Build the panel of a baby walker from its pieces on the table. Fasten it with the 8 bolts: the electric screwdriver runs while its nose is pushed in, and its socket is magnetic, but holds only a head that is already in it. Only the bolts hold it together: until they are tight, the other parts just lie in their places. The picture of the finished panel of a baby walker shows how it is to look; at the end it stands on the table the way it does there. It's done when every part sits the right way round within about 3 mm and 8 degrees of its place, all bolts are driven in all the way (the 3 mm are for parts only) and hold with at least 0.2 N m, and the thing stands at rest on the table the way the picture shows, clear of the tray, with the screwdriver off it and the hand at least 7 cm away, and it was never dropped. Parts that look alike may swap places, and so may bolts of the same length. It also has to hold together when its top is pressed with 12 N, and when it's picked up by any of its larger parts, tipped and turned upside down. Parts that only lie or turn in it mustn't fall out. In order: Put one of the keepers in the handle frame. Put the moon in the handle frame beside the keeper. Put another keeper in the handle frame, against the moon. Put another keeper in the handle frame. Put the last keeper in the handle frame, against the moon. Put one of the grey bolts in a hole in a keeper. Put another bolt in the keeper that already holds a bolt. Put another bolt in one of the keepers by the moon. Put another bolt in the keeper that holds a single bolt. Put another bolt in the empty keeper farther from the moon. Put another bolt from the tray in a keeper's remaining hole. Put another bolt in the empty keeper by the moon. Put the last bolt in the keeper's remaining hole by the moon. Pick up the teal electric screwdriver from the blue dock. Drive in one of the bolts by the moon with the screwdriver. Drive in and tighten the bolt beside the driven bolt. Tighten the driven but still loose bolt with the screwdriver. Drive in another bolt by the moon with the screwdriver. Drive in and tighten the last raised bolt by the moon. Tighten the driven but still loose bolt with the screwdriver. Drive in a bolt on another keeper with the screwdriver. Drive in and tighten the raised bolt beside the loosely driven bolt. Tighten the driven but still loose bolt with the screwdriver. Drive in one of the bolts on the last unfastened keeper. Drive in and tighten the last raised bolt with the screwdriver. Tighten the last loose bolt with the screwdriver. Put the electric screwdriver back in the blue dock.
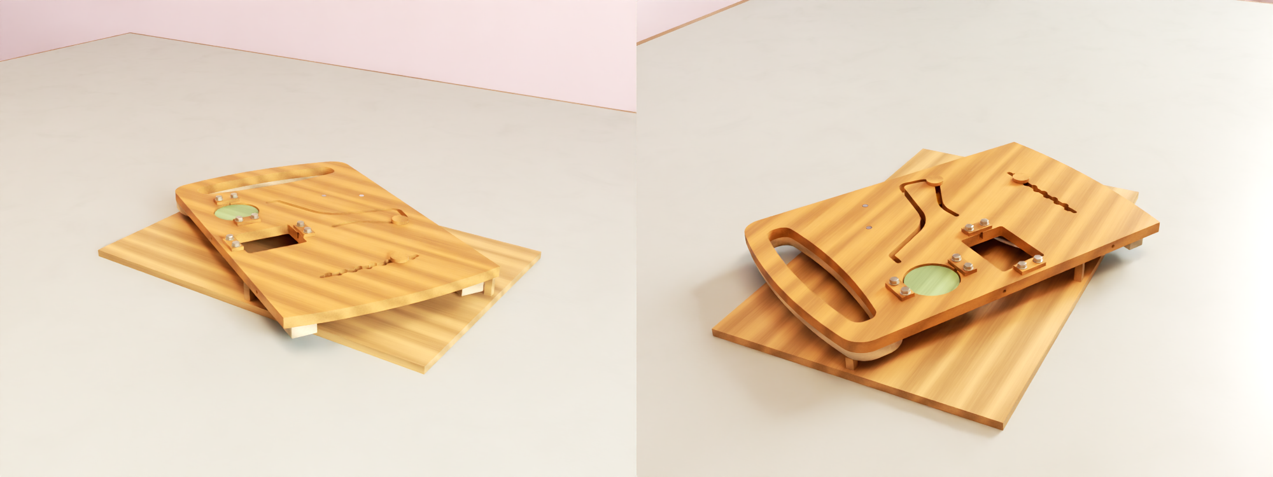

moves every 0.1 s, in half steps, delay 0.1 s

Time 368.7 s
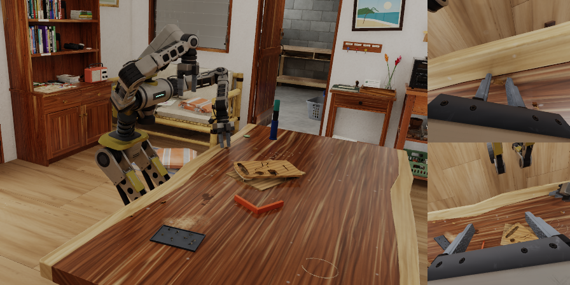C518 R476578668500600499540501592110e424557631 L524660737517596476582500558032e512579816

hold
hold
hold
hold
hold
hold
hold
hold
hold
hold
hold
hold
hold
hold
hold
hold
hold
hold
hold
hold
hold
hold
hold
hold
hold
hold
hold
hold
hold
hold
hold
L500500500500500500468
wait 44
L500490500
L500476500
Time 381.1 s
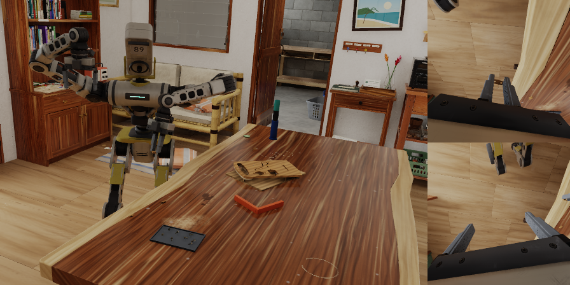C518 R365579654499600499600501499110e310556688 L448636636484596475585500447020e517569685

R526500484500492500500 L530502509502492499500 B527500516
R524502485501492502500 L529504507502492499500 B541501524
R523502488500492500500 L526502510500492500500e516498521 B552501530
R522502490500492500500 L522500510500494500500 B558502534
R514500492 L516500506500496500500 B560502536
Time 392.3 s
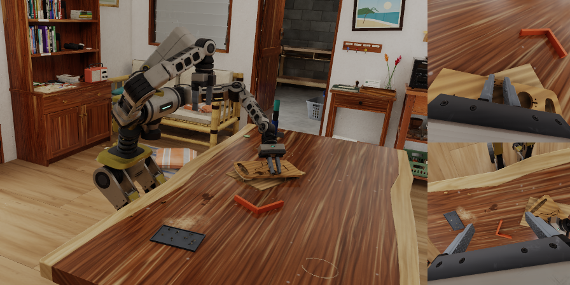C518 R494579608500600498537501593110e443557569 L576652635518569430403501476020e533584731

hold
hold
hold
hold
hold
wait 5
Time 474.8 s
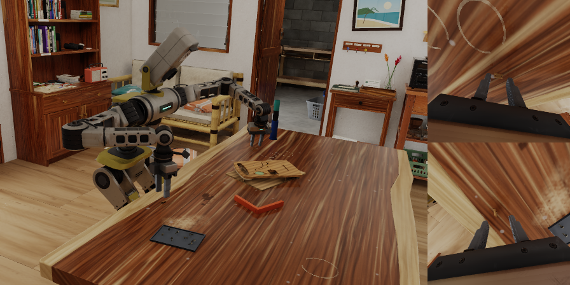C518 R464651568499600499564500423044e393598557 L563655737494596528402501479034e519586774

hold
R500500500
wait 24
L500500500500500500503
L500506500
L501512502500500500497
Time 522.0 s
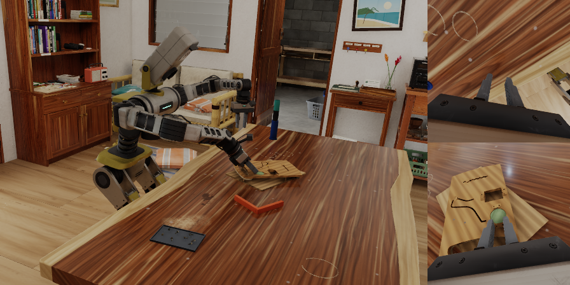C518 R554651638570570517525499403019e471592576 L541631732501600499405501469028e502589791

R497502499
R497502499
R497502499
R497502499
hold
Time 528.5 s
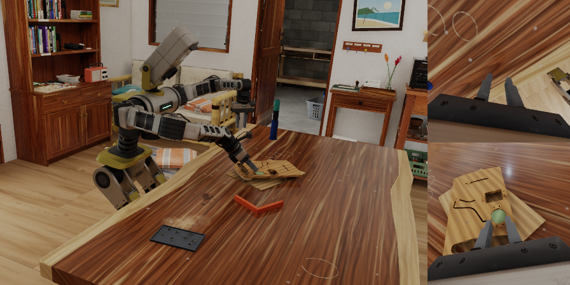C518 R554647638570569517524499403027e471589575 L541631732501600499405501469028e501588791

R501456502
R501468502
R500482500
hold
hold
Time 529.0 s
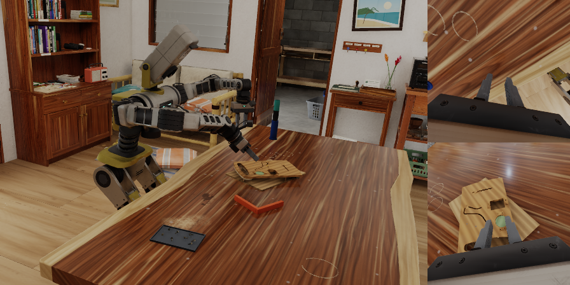C518 R553637638570569517524499403027e470583575 L541631732501600499405501469028e501588791

hold
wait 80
R500504500 L500504500
R500512500 L500512500e502510499
R500516500 L500516500
hold
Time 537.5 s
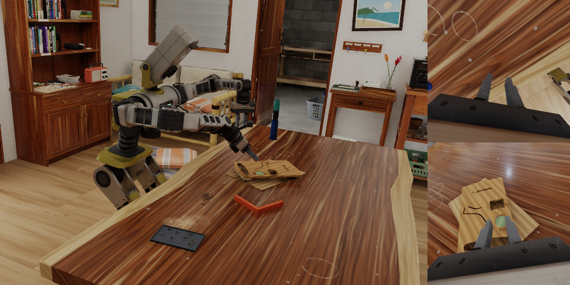C518 R553638638570569517524499403027e470584575 L541632732501600499405501469028e501589791

hold
hold
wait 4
B504500499
R499500498 B515500497
R500502496 L504502494 B531500495
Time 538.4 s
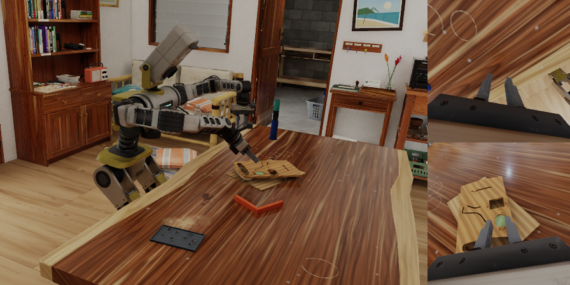C518 R553639638570569517524499403027e470585574 L541633732501600499405501469028e502589791

R500504491501502502500 L507502490501502502500 B542500493
R500504491 L506502493 B543500493
L501500497 B533500494
R499496503 L496498502 B517500497
R501496506 L493498505
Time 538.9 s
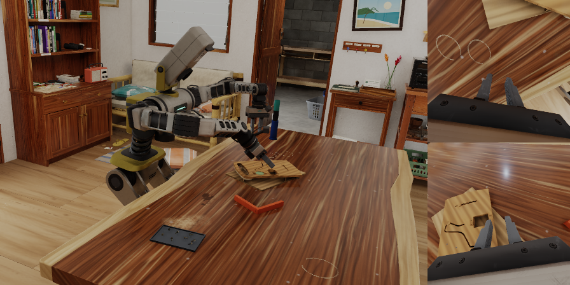C518 R570639627570570515521500402027e484585566 L561633721500600499404500472028e523589782

R500496509499498498500 L494498507499498498500
R501500508 L497500508
R502502504
hold
hold
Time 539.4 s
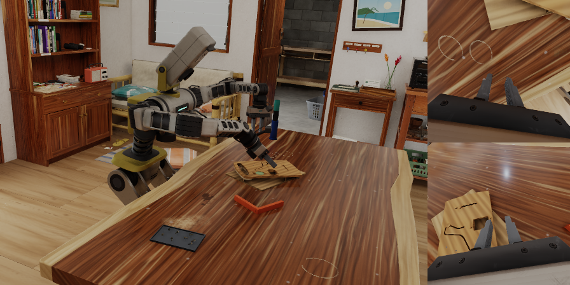C518 R571639628570569515522499402027e486585566 L561633722501600499404500471028e522589782

hold
hold
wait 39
R492500492501500502500 L502500490500490500500
R482500479500500504500 L506502478500478500500
R465502456497500508500 L514504457500456500500
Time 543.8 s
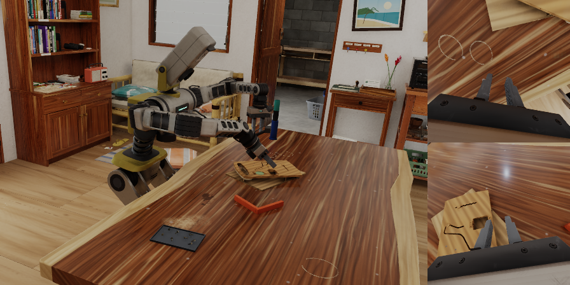C518 R570639627570570516522500402027e485585565 L561633720501600499406500466028e523589782

R450504435497500512500 L521506438503436501486
R439506422498500514500e432484455 L522506427503422501500
R436506419496500517482 L522506420501416502500
R432506419496500517500 L524506422501414502500
R429510418496500517500 L528508424501414502500
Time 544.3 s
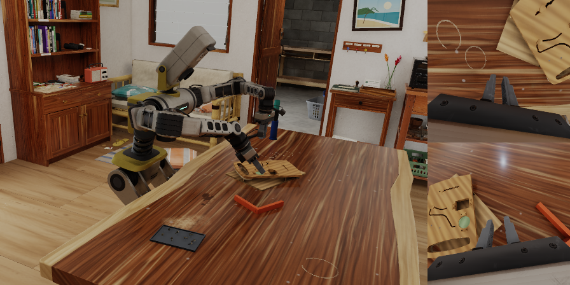C518 R555640608561578513522499402010e471582555 L567635702499600500445500416014e536585769

R430508419496500517500 L530506424501414502500e539482430
R430504421496500517500e422498477 L529504422500414500500
R430504421496500517500 L527502423500412500500
R430504419496500517500 L524506422498412501500
R430506419496500517500 L524510422499414503500
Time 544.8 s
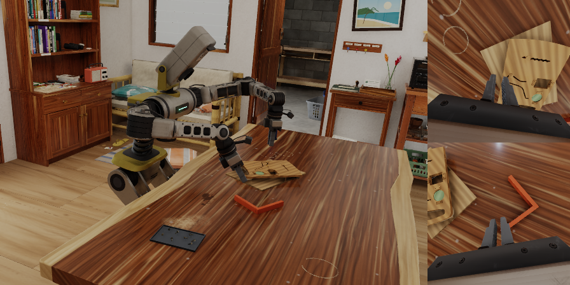C518 R536641586548587510522499402009e449582547 L575636681497600499523500403014e547581750

R433502418496500517500 L524508422499414503500
R434502420495500518500 L525506423498414501500
R432502421495500518500 L525506423497414499500
R432502421496500517500 L523506429498422501500
R432502419496500517500 L518508437498432501500
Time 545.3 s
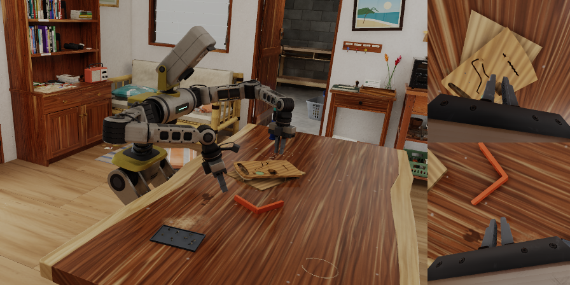C518 R518642564534594507522499402009e430587546 L582638660497600496586500449014e552581730

R432502419496500517500 L512510458499452498500
R431502417496500517500 L506512478499474498500
R431504417496500517500 L502508490500488500500
R429508418494500516500
R432510419494500516500
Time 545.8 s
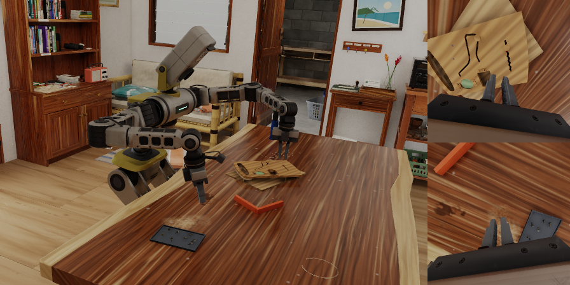C518 R499643542519598504522500403009e417591547 L584641652499600495598500478014e552582720

R434508420496502517500
R437508421496502517500
R436508419496500517500
R440510428496500515500
R449512439497500512500
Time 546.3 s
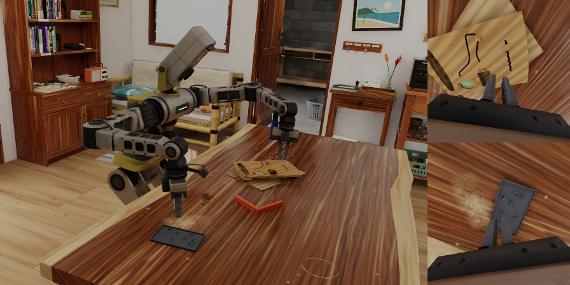C518 R481645520505600501522500402009e413593549 L584641652499600495597500478014e552582720

R464510459498500510500
R481508478498500505500
R492504492
hold
hold
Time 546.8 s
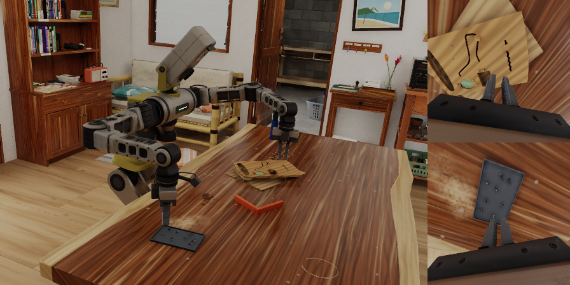C518 R474647512499600500522500402009e413593549 L584641652499600495597500478014e552582720

hold
hold
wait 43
R507498497499500503500
R516494493497500508500
R538498483495502519500
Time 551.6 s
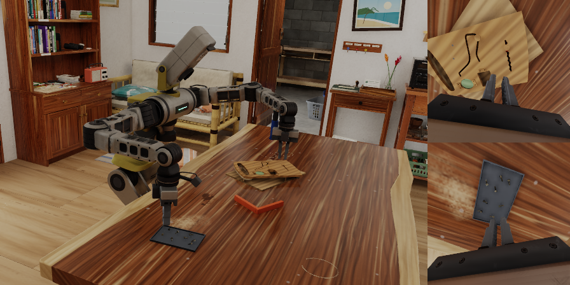C518 R475647512498600499522500402009e413593548 L584640652499600495597500478014e552582720

R562508473493504534500
R570524471492504541500
R561540475493504538500
R538540483494504527500
R516530493 L500500500
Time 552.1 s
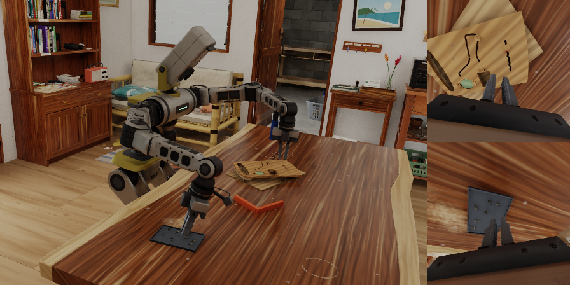C518 R490653506468595494519500402009e444590546 L584641652499600495597500478014e552582720

R504516498
hold
R500502500
hold
hold
hold
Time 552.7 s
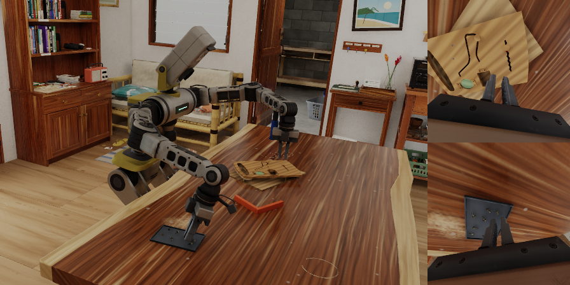C518 R491656506466594493518500402009e450592547 L584641652499600495597500478014e552582720

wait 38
R500502500
R500508500
R500512500
R500512500
R500510500
R498510501
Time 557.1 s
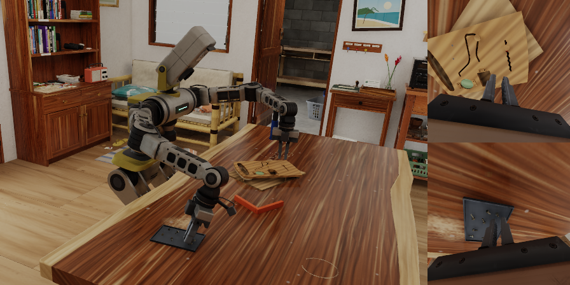C518 R491657505466594493518500402009e450592547 L584641652499600495597500478014e552582720

R497508499
R497506499
R499504498
hold
hold
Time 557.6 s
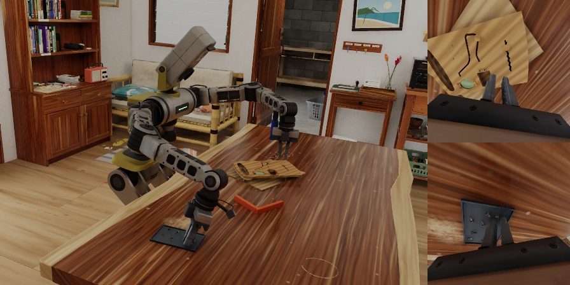C518 R491660505466594493518500402009e450593547 L584641652499600495597500478014e552582720

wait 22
R500500500500500500490
hold
hold
hold
R500496500
R500484500
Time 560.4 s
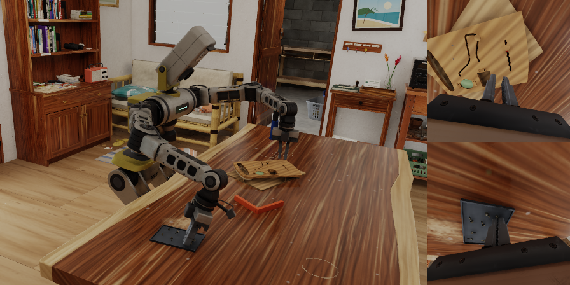C518 R491660505466594493518500402001e450593547 L584641652499600495597500478014e552582720

R502468505500498500500
R508446518500494500500
R522436534500490500500
R540450557500486500500
R553474575502482499500e511480504
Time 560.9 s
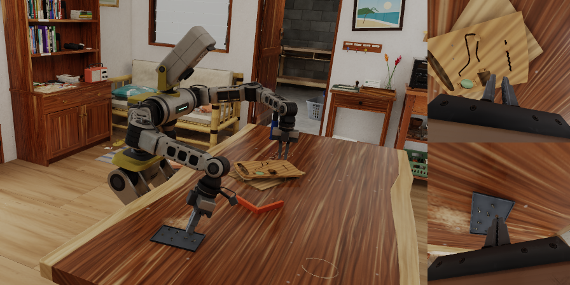C518 R492651508466594492521499402001e448589546 L584641652499600495597500478014e552582720

R558490586503480497500
R557500591504480494500
R555504590503480492500
R552504589505480491500
R554502588506480489500
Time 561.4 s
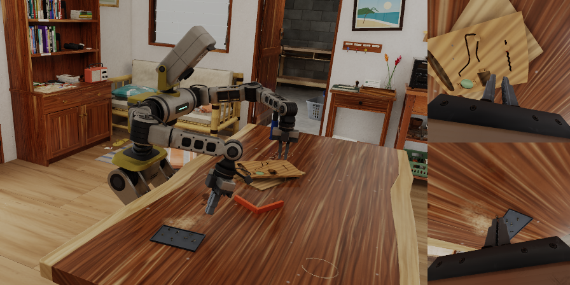C518 R508646531472595487540499408001e452586548 L584641652499600495597500478014e552582720

R556502587508482488500
R558504588508480488500e535494511
R559504590510480487500
R559502590511480484500
R558502586512480484500
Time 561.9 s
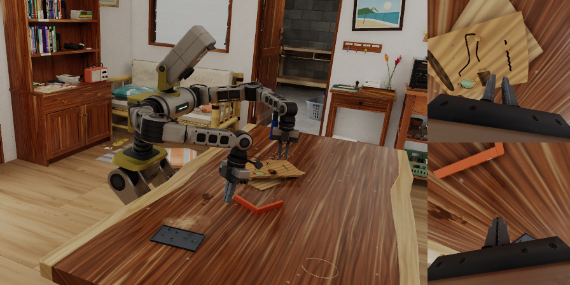C518 R523647556485598489556500417001e460586550 L584640652499600495597500478014e553581720

R557502584512480484500
R554502583514480483500
R554498583516480482500
R555496585520480480500e531504515
R556500587522480481500
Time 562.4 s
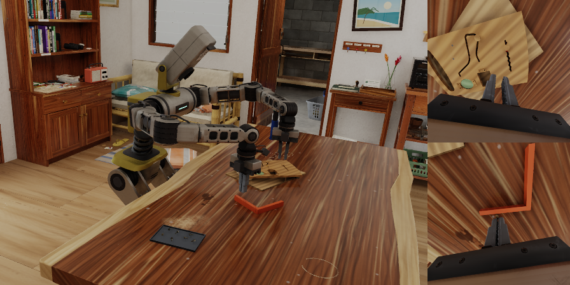C518 R537647576500600499569499428001e470587554 L584641652499600495597500478014e553582720

R556502587522480481500
R556504589524480481500
R556500589526480480500
R556502589529480481500
R555502590531480480500
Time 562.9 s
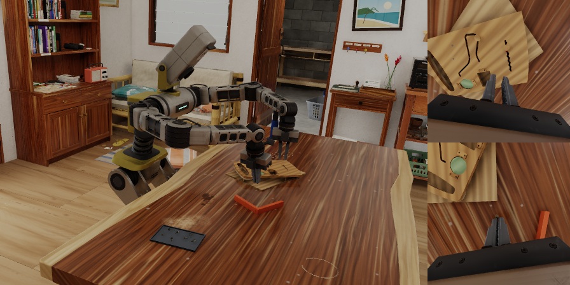C518 R553647603516596524583500444001e479592559 L584641652499600495597500478014e553581720

R553502590531482480500
R553502590533482481500
R555502591536480482500
R556504589538480483500
R556504587541480484500
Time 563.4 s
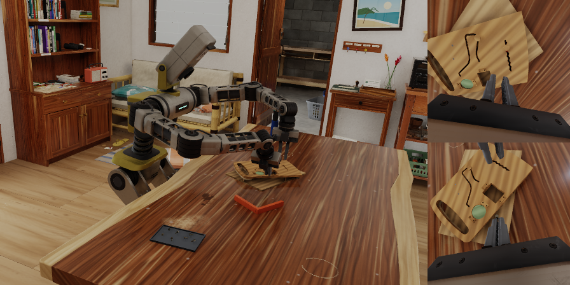C518 R568648628523580555592500461001e489603569 L584641652499600495597500478014e553581720

R553504581541482484500
R545504572536484488500
R537502558529488492500
R524500535519492494500
R512498517511496495500
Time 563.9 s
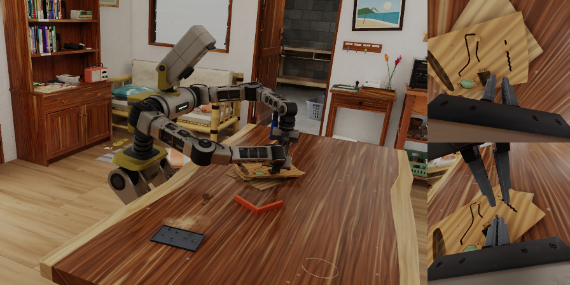C518 R580649648520554582597501476001e499615589 L584641652499600495597500478014e553581720

R504498505
hold
hold
R500500500
hold
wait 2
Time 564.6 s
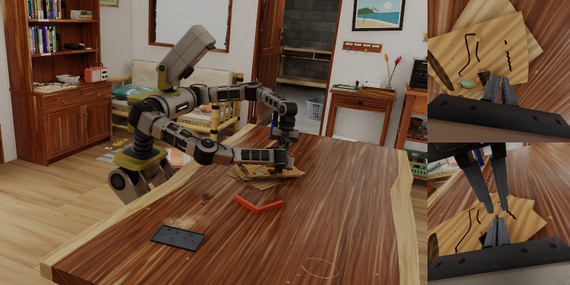C518 R582649651519550585598500478001e500616592 L584641652499600495597500478014e553581720

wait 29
L500502500
L498508501
L496514502
L496514502
L496512502
L496510502
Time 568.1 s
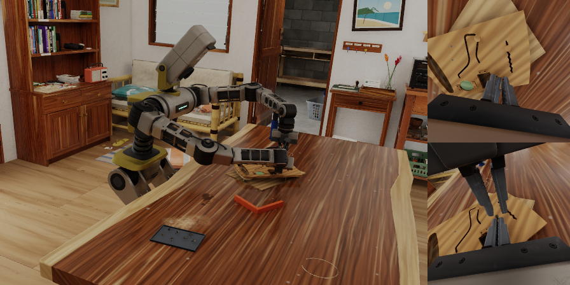C518 R582649651519550585598500478001e500616592 L584643652499600495597500478014e553582720

L496510502
L496510502
hold
L501502502
L501500502500500500486
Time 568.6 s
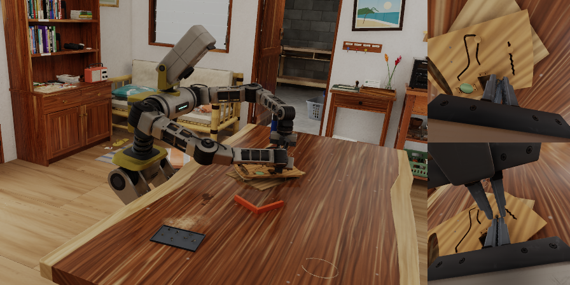C518 R582649651519550585598500478001e500616592 L583645653499600495597500478014e553583721

L500500500
hold
hold
hold
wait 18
R501500502500500500514
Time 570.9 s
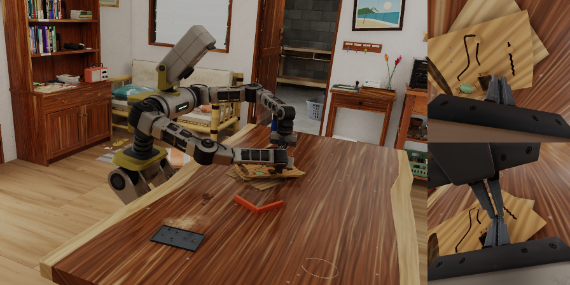C518 R582649651519550585598500478001e500616592 L583645653499600495597500478006e553583721

R501500502500500500508
hold
hold
hold
hold
hold
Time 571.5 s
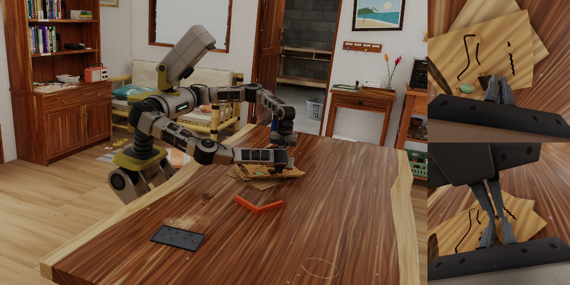C518 R582649651519550585598500478015e501616593 L583645653499600494597500477006e553583721

hold
R498500496 L498500501
R495498485 L491496500
R490494467496500502500 L479492496
R479488442488502503500 L457494491
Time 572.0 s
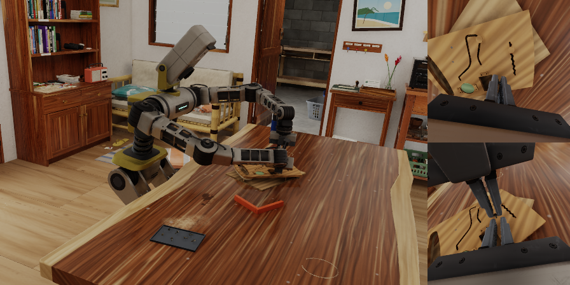C518 R581648649519550585598500478009e500616591 L582645653499600494597500478006e553583721

R465486419480504504500 L442500488502500499500
R452490410473508508500 L452504490
R444496411469508509500 L472504495
R438500414467508510500 L488504499
R433502416468508512500
